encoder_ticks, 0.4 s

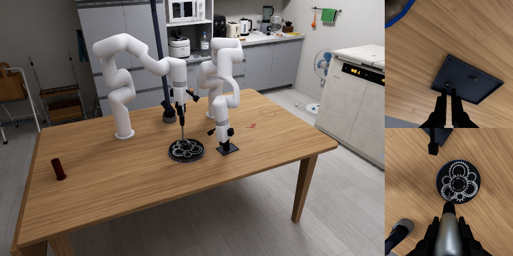R joints 30 -11 16 124 4 66 -3, 344 -20 250, -1 1 -100, 73 -68 -1, 34. L joints 4 16 15 134 -32 26 -99, 504 186 41, 18 11 -98, -56 83 -1, 8. Camera 1560 -420 902, -80 30 -52, 37 93 -3
2386,1927,2235,3460,2092,2803,2015,34,2097,2229,2216,3577,1682,2345,925,8

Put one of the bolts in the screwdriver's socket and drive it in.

2386,1929,2235,3463,2092,2798,2015,22,2097,2229,2215,3577,1682,2345,926,9
